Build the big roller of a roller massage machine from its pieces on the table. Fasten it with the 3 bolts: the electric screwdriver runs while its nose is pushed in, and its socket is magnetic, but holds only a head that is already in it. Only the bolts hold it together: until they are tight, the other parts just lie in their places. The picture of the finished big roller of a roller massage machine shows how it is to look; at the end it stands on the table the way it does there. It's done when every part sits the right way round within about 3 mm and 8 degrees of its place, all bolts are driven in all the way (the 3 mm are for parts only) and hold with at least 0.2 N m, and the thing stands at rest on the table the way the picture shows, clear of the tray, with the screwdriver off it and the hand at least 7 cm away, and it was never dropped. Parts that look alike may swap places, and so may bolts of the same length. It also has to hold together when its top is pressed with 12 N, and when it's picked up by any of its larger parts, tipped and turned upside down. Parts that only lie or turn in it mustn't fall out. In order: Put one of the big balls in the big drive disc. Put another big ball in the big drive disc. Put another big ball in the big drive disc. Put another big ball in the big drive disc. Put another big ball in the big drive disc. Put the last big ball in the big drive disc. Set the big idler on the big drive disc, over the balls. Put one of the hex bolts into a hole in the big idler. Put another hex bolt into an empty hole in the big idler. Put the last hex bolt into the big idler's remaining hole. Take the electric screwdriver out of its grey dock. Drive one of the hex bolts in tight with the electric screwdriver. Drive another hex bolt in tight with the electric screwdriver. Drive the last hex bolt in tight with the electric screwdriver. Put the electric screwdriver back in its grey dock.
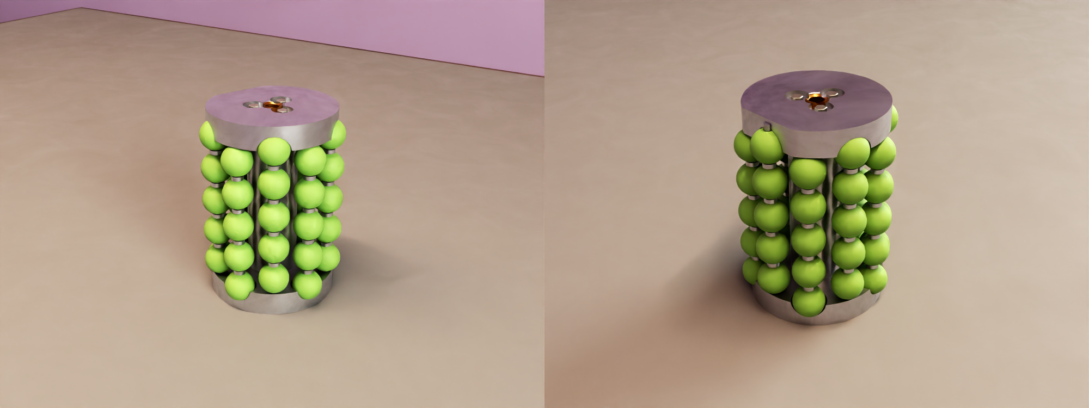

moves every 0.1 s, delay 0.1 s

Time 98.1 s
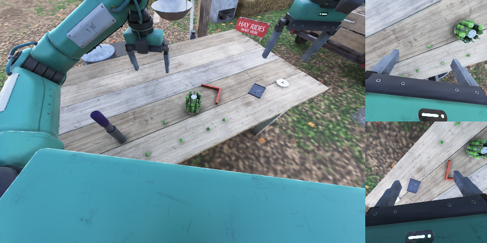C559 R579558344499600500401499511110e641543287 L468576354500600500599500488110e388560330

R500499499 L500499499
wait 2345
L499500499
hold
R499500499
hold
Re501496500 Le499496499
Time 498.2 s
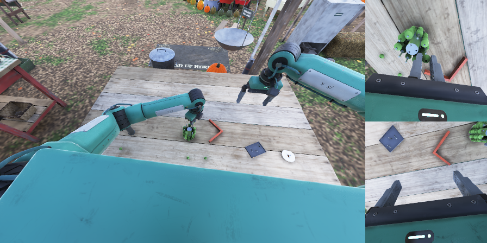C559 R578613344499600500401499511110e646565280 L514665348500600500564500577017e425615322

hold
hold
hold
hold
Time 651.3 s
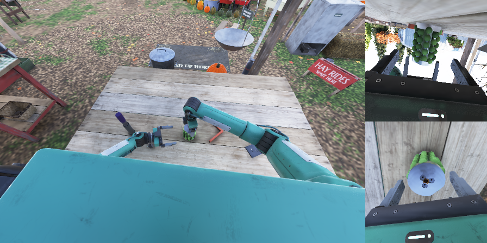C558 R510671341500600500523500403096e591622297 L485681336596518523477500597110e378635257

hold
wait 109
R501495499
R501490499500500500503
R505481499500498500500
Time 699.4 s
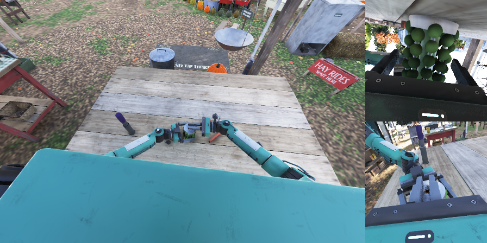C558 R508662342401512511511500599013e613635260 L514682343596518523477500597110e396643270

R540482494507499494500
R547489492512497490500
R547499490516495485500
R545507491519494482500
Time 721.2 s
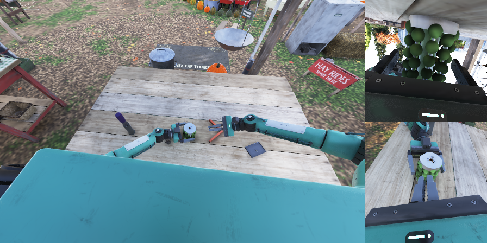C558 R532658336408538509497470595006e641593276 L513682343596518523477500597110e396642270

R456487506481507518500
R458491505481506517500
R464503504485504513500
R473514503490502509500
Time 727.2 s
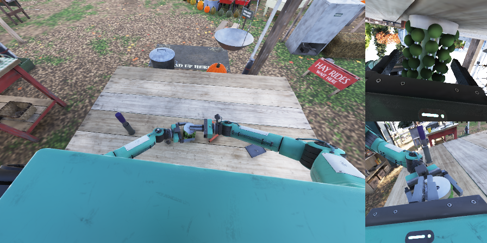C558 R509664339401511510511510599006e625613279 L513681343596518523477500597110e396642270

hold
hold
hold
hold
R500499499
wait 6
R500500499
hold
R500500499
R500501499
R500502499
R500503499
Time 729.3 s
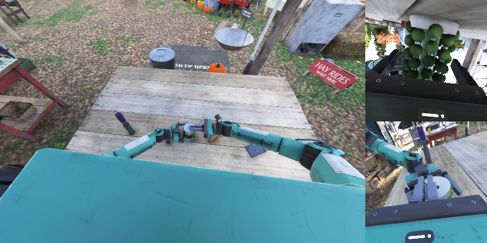C558 R509664339401511510511510599006e625613279 L514681343596518523477500597110e396642270

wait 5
R499500499
hold
R499501499
hold
hold
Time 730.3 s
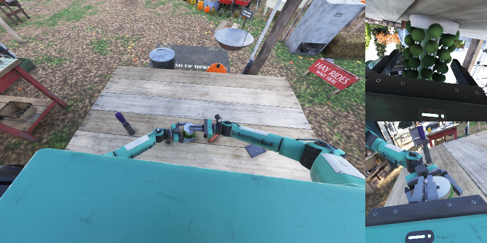C558 R509664339401511510511509599006e624614279 L513681343596518523477500597110e396642270

hold
hold
hold
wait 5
Re496517484
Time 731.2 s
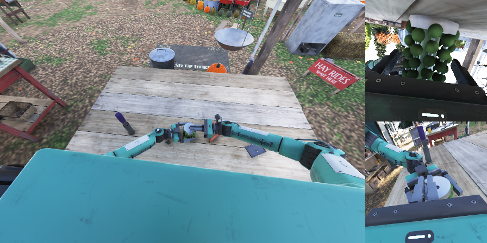C558 R509664339401511510511510599006e624614279 L513681343596518523477500597110e396642270

hold
hold
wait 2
R500501498
hold
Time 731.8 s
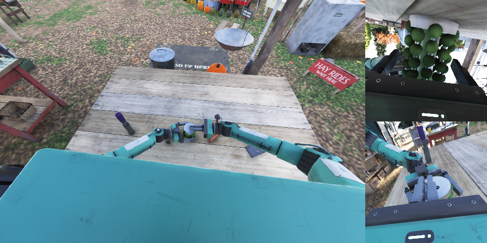C558 R509664339401511510511509599006e624618275 L513681343596518523477500597110e396642270

R499501499
R499501500
R500501500
R501500499
R501501499
hold
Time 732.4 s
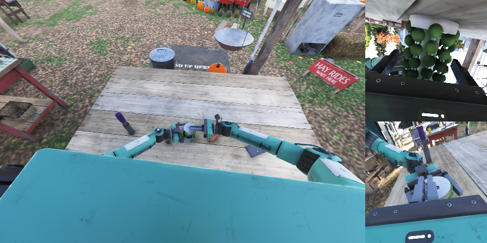C558 R509664339401511510511510599006e624618275 L514681343596518523477500597110e396642270

R501500499
R501501498
R501501497
R499501497
hold
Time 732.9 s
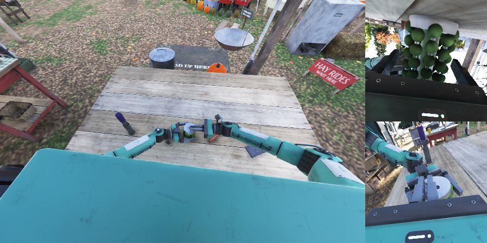C558 R509664339401511510511509599006e624618275 L513681343596518523477500597110e396642270

R498501498
R498500499
R497501499
R497501501
hold
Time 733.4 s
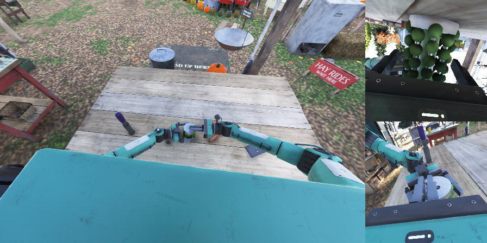C558 R508664339401511510511509599006e623618275 L513681343596518523477500597110e396642270

R500500502
hold
R501500501
R502501501
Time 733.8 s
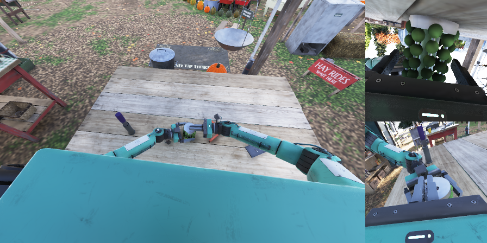C558 R508664340401511510511510599006e623618276 L513681343596518523477500597110e396642270

R503500500
R503500499
R503501498
R503500498
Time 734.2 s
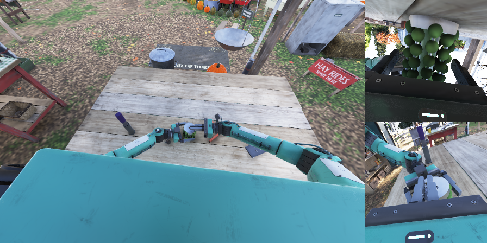C558 R509664340401511510511510599006e624618275 L514681343596518523477500597110e396642270

R502500498
R502501497
R502501497
R502501496
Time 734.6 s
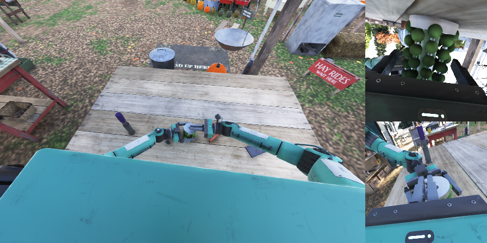C558 R510664339401510510511509599006e624618275 L514681343596518523477500597110e396642270

R502501496
R501501496
R499501497
R499501497
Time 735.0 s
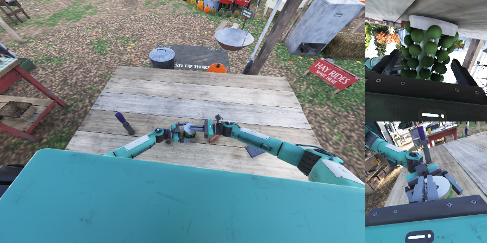C558 R510664339401510510511509599006e624618274 L514681343596518523477500597110e396642270

R499501497
R498501497
hold
R498500498
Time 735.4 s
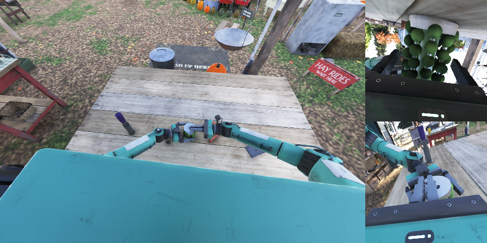C558 R509664338401511510511509599006e624618274 L513681343596518523477500597110e396642270

R500500499
R500501499500501499500
hold
R500501499500501500500
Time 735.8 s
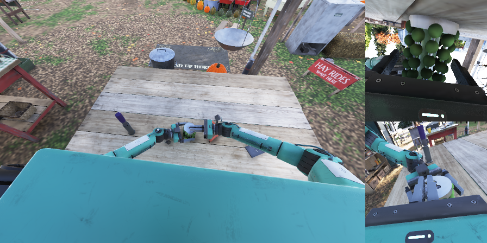C558 R509665339401512511512509599006e624618274 L513681343596518523477500597110e396642270

R500501499500501500500
R500501499500501501500
hold
R500500499500501501500
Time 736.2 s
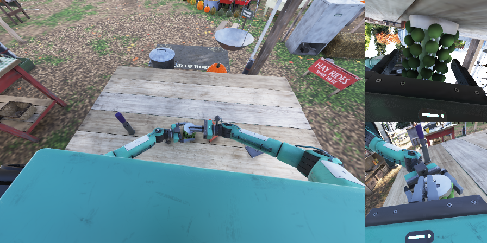C558 R509665339401511513514509599006e624620273 L513681343596518523477500597110e396642270

R500500499
R500501499
R499501500500500501500
hold
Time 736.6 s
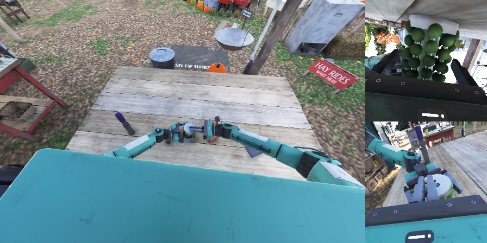C558 R509666339401510513514509599006e623621272 L513681343596518523477500597110e396642270

R500500499
hold
R500500499501501501500
R500501499
